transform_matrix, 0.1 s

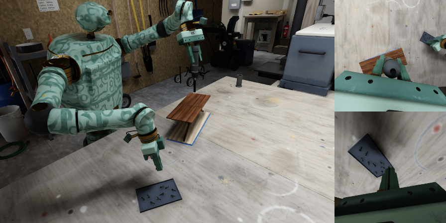R 553 -354 72, 23 -6 -97, -27 96 -12, 2. L 617 13 374, 31 -26 -92, -64 -77 0, 31. Base. Camera 782 -847 601, -30 82 -48, 95 31 -6
right matrix: -0.934 -0.269 0.234 0.553 -0.290 0.956 -0.056 -0.354 -0.208 -0.120 -0.971 0.072; gripper: 0.002
left matrix: 0.704 -0.640 0.307 0.617 -0.585 -0.768 -0.261 0.013 0.403 0.005 -0.915 0.374; gripper: 0.031
base: 0.000 0.000 0.000

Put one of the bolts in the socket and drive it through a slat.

right matrix: -0.794 -0.505 0.339 0.558 -0.549 0.835 -0.039 -0.326 -0.263 -0.217 -0.940 0.080; gripper: 0.000
left matrix: 0.704 -0.640 0.307 0.616 -0.584 -0.768 -0.261 0.013 0.403 0.004 -0.915 0.375; gripper: 0.000
